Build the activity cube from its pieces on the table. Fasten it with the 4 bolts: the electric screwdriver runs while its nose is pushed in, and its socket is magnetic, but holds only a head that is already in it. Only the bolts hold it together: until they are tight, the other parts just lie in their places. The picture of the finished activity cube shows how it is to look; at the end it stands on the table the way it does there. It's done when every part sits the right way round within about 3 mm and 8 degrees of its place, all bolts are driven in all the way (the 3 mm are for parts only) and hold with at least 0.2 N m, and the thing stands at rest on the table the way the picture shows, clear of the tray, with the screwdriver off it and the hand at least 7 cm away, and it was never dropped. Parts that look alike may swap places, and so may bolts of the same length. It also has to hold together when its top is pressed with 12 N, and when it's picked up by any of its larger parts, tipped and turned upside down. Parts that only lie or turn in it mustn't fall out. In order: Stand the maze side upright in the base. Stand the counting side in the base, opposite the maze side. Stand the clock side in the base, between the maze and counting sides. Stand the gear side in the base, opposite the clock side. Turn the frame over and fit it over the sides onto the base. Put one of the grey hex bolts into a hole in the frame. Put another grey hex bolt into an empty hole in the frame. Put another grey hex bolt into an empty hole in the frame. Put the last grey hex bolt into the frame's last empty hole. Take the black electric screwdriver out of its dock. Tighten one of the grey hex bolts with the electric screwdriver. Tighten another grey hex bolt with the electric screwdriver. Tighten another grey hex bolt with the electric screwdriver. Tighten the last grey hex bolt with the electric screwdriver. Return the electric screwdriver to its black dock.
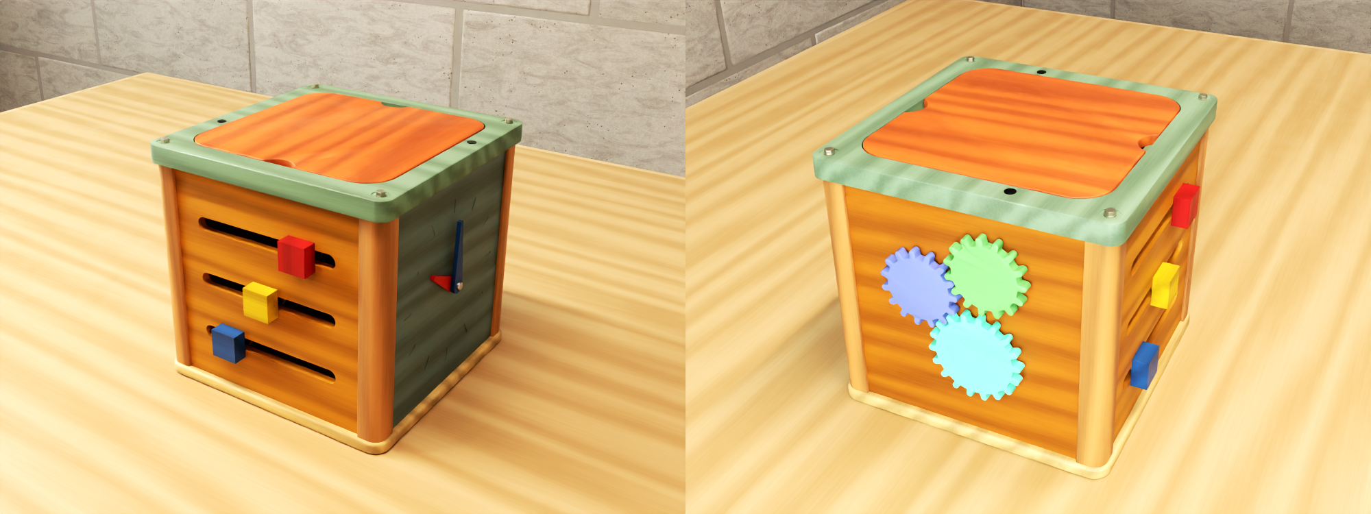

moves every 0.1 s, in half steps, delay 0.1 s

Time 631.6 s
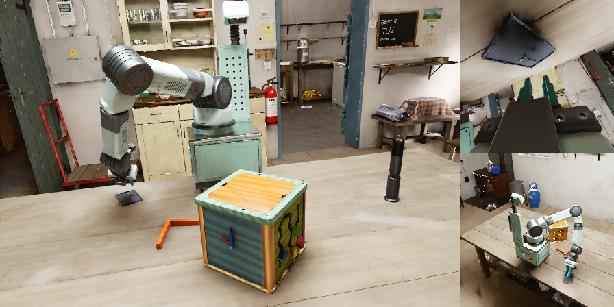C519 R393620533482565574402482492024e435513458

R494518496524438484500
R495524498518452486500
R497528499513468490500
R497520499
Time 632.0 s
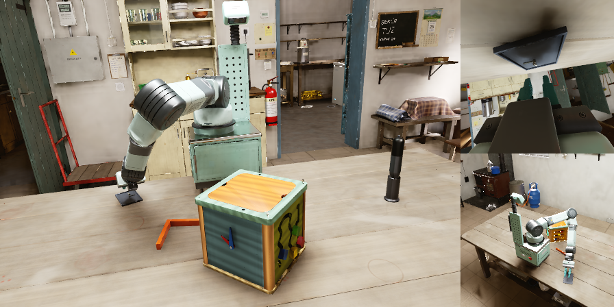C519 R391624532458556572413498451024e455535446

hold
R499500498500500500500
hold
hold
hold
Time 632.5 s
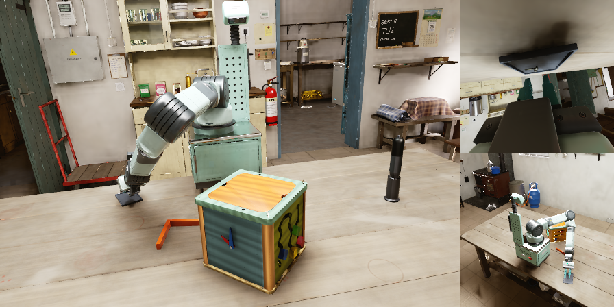C519 R391626532455555570416501446024e459541445

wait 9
R500502500500500500489
R501506497500502500500
R502510495500504500500
R500510496
R501510497
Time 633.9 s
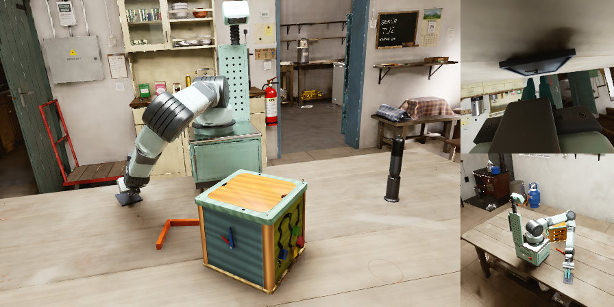C519 R391628531456555571415501447013e458540445

R500508500
R500508500
R500506500
R500504500
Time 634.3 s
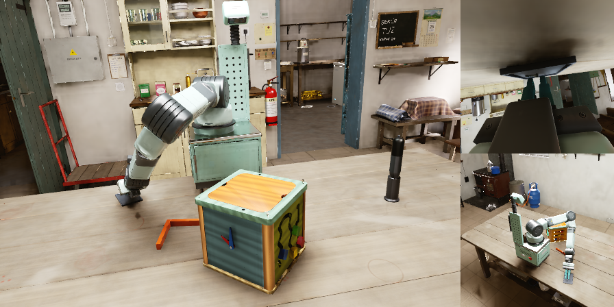C519 R391629531456555571415501447013e457541445

R500504500
R500504500
R500504500
hold
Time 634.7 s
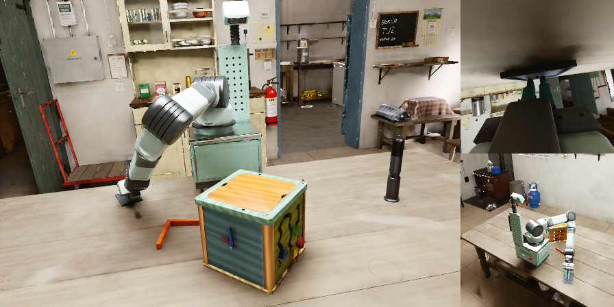C519 R391630531456555571415501447013e457542445

R500500500
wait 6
R500500500500500500487
hold
hold
hold
hold
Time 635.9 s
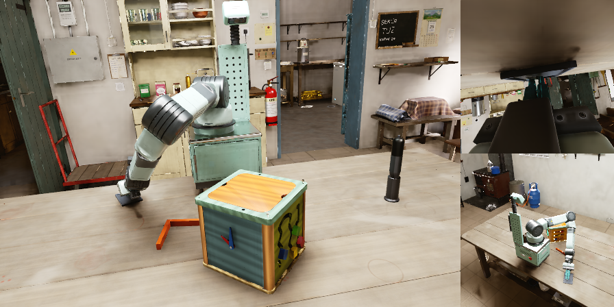C519 R391630531456555571415501447006e457542445

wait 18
R500498500498502501500
R501486497488512503500
R503470490477522503500
R504454472466530501500
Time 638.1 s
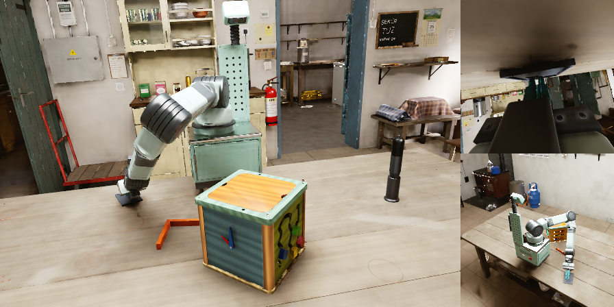C519 R391629531458557571414499450006e455539445

R504444451460532501500
R503440428459524499500
R501442411462514498500
R502446404468504496500
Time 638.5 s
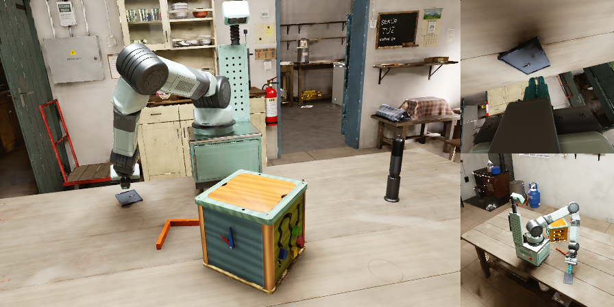C519 R392619521471574560406487469006e443507456

R504448399470496495500
R511454400474492495500
R518456400478488494500
R527460401482484492500
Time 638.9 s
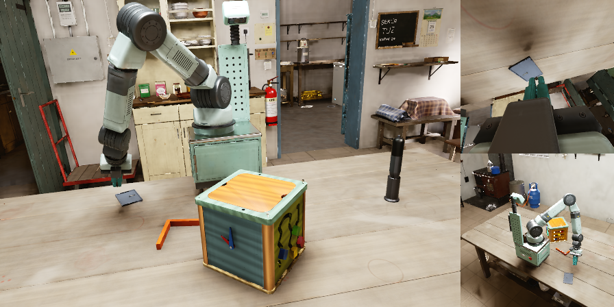C519 R394608501473586543405484472006e444483471

R532462403484482493500
R538462402484480493500
R543462405485480491500
R547464409485480491500
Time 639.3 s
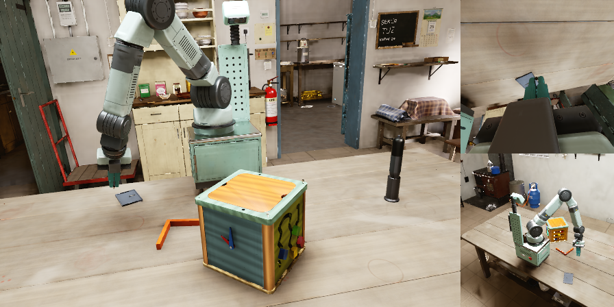C519 R400600480472592528409484462006e449472479

R553466412487478490500
R558468414490476491500
R561470417490476491500
R566470417489474489500
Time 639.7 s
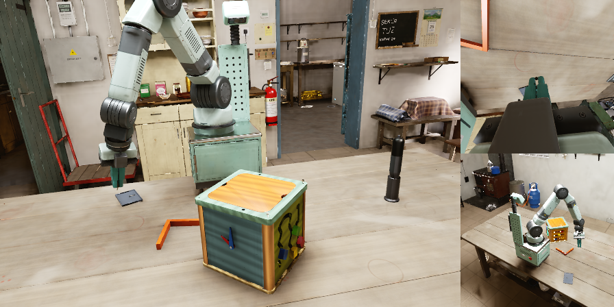C519 R411592462475595516415487449006e454466484

R572470421491474489500
R578472427493474488500
R582474430493474488500
R585472433493472488500
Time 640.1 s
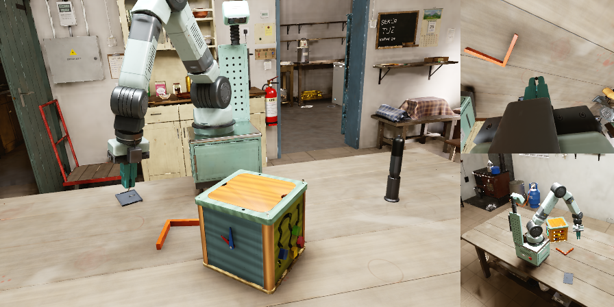C519 R426586445480598506425489435006e458463487

R589472438493472488500
R593474443494472485500
R595476446496472484500
R597476452496472484500
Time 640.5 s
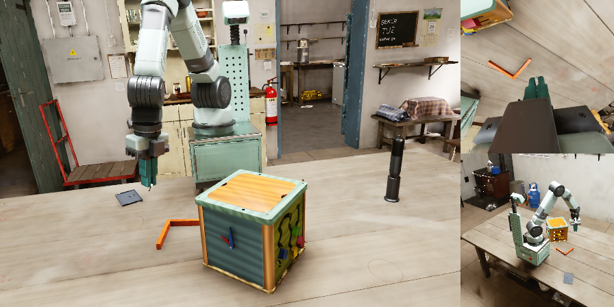C519 R444580432489599498439492421006e461462488

R603476456498472484500
R602480463499472481500
R595488468501474480500
R569502478502480484500
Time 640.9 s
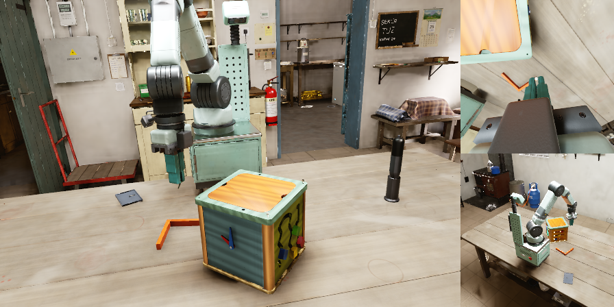C519 R465576423501600496455497411006e462462487

R539514490504488490500
R516514498504496494500
hold
hold
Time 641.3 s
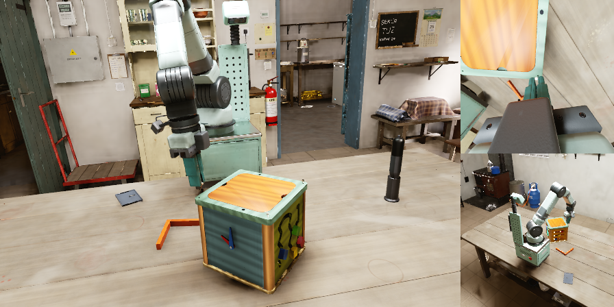C519 R475577420510599499464502407006e461465483

hold
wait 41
R496504500499498498500
R491508499498498496500
R491510499497500497500
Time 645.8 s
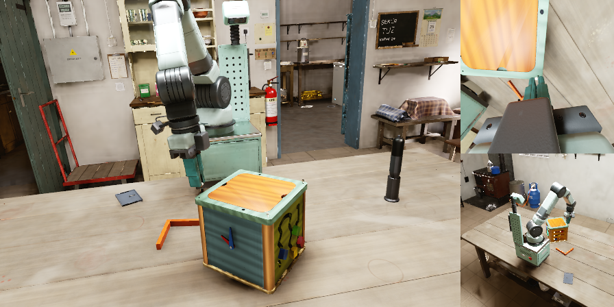C519 R475577420510599499464503407006e460465483

R496510500
R498510501499500498500
R498508501
R498506501
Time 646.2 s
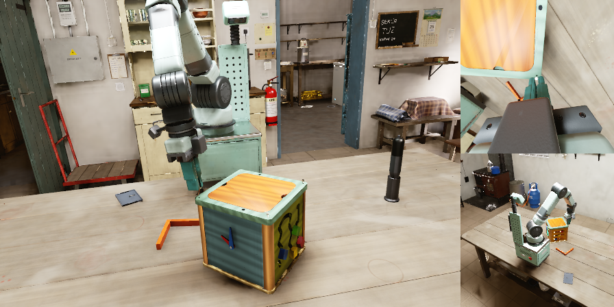C519 R474580420512599498464502407006e458466482

R500506500
R502506499
R502506499
R502504499
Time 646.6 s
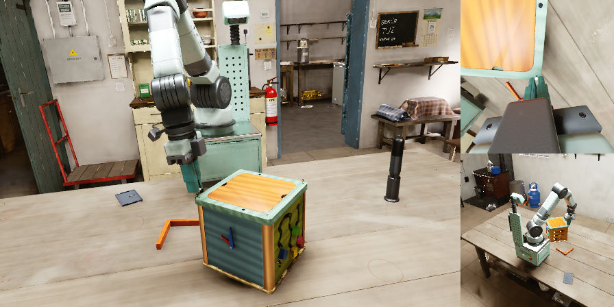C519 R474581420513599498464502407006e458467481

R503504501
R500500500
hold
R500500500
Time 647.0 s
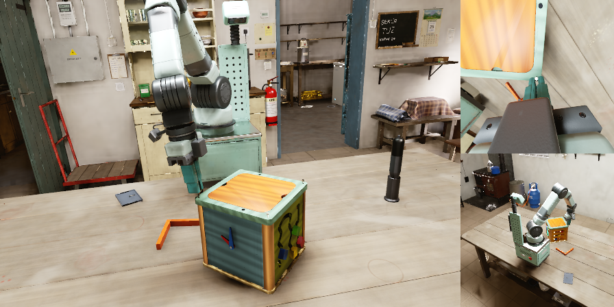C519 R474581420512599498464502407006e458467481

hold
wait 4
R502500499
hold
R503500501
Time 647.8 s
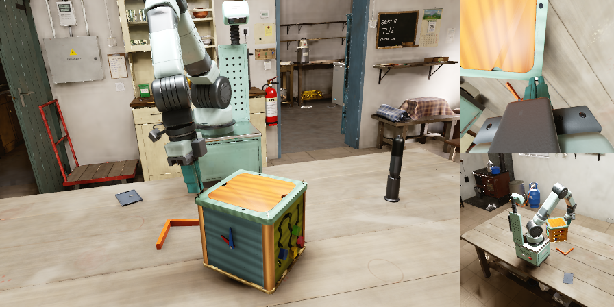C519 R474581420513599498464502407006e458467481

R503502501
hold
R500502500498500494500
R498502501494500485500
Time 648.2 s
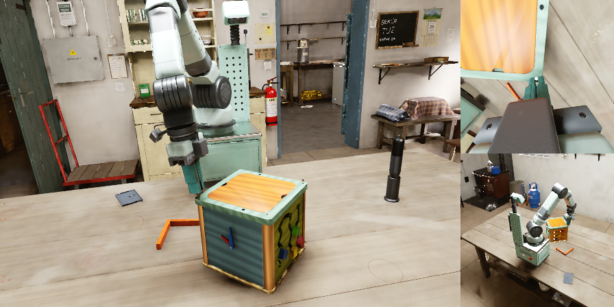C519 R475581420513599498464502407006e458467481

R496502502491500478500
R496502502489500474500
R498502501490500476500
R497502499491500478500
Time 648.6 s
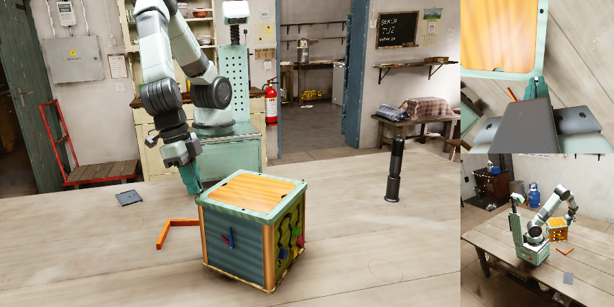C519 R474582420526596492465502406006e449469484

R497502499492500481500
R498504501495500487500
R500504500496500491500
R500506500
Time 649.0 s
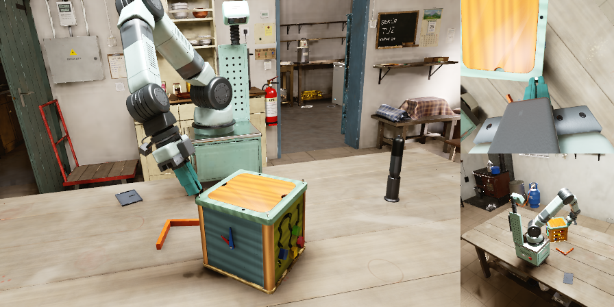C519 R474582421539591487465502406006e439472486

R500506500
R500502500499500498500
hold
R500500500
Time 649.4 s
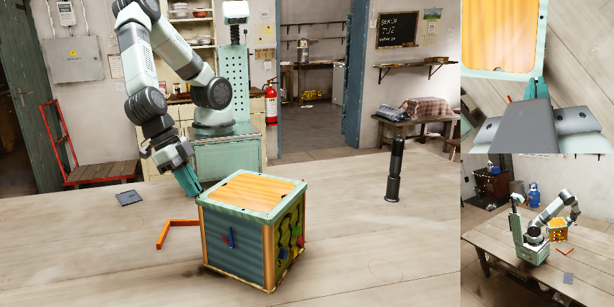C519 R473583421541590487465502406006e437473486

hold
hold
hold
hold
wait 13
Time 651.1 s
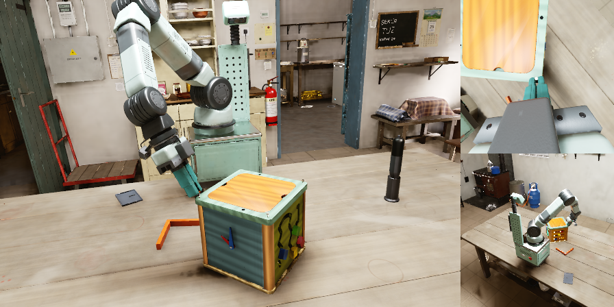C519 R473583421541590486465502406006e437474486

hold
hold
hold
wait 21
R500500500500500500514
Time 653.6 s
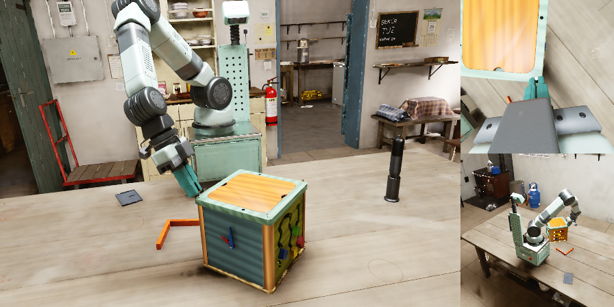C519 R473583421541590486465502406006e437473486

R500500500500500500510
hold
hold
hold
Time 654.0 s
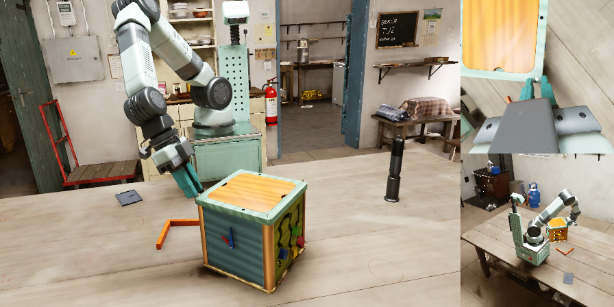C519 R473583421541590486465502406016e437473486

hold
R494492500503504503500
R483480505509512505500
R458478513516522508508
R427490523526532511500
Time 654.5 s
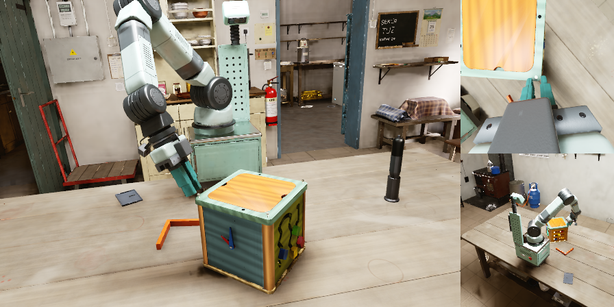C519 R472581421539591487462504408016e439472487

R408506533531538513500
R401516543531540513500
R402522551529538512500
R403524554528536510500
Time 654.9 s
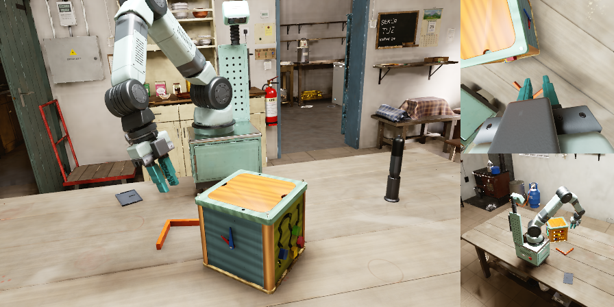C519 R454582427529596497439516423024e442469488

R403526559530536509500
R411526562527534508500
R413528568527536508500
R420528569527534508500
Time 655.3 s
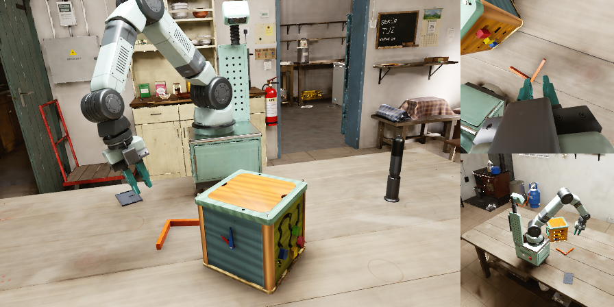C519 R435587439523597510420525445024e439471488

R424530574529534508500
R429530576528534506500
R432532582528534506500
R435528585528534506500
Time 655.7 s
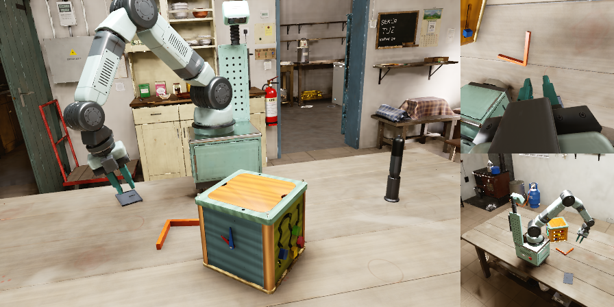C519 R419593455523595523408529472024e434475487

R441528589528534506500
R447532588528532506500
R453536592529532503500
R457538597529534503500
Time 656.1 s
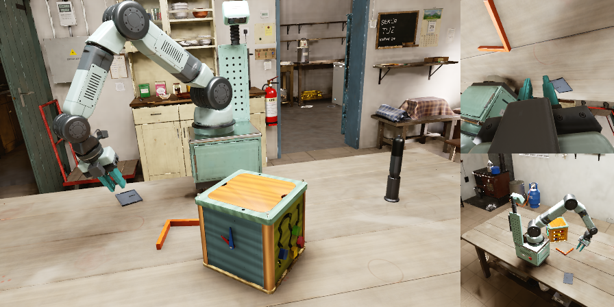C519 R407599472526590536404528501024e428481486

R465536599529534503500
R468538602531534502500
R474538601532534500500
R481540601532534500500
